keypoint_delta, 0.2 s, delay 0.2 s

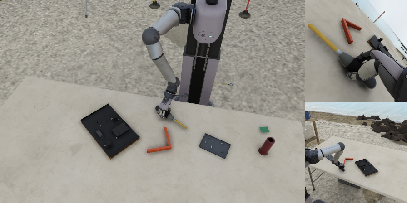R 67 1112 858, 9 99 -8, -67 0 -74, 31, tips 12 18 105, 17 62 105, 4 60 105, -10 59 103. Base. Camera 1125, -1 76 65, 100 1 0

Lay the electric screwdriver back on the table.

R500500501486499483515500515t504535487i500482496m500487497r500495499 B500500500
